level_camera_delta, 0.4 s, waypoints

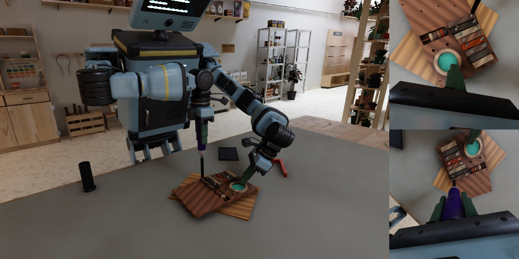R 16 276 729, 0 100 0, 37 -1 -93, 34. L 162 428 693, -53 84 6, 12 0 99, 0. Base. Camera 472, -1 31 95, 100 3 0

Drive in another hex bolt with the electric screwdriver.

R502502500500500500486 L500509502501500499501 B500500500
